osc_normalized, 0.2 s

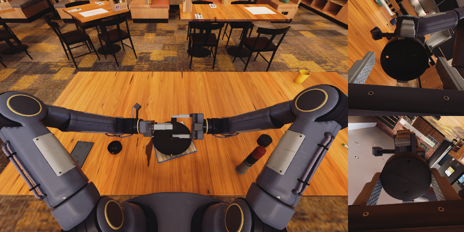R 414 -5 219, 1 100 0, -77 1 -64, 72. L 413 18 221, 0 -100 0, -63 0 77, 96. Base. Head 0 50. Camera 50 0 728, 64 0 -77, 0 -100 0

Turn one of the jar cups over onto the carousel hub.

[0.000, 0.000, 0.000, 0.000, 0.000, 0.000, -0.14, -0.004, -0.029, 0.005, 0.000, 0.000, 0.000, -0.75, 0.000, 0.000, 0.000, 0.000, 0.000]
